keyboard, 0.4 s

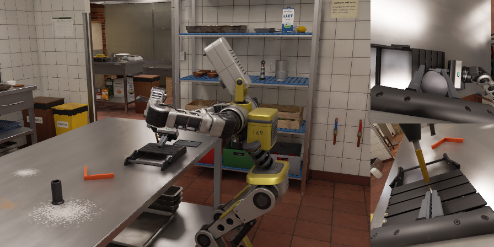R -137 598 1928, -40 47 -79, -89 0 45, 2. L -174 462 1869, -20 81 55, 52 -39 77, 34. Base. Camera 653, 0 24 97, 100 1 0

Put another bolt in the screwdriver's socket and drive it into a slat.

R> x1 L> a1 f1 x10
